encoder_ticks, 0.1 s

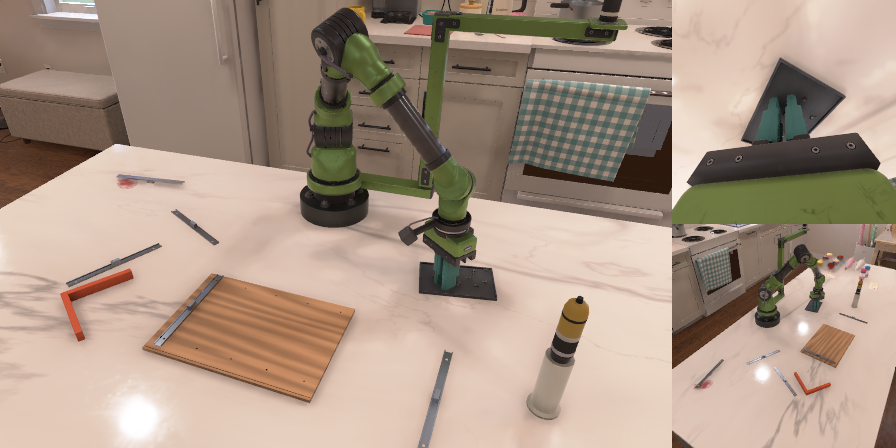R joints -18 37 44 117 -47 46 -67, 209 304 16, -4 3 -100, -66 -75 1, 11. Camera 988 351 632, -79 -28 -54, -33 95 -1
1849,2466,2548,3385,1509,2574,1282,11

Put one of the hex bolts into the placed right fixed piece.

1855,2466,2552,3387,1513,2569,1279,0
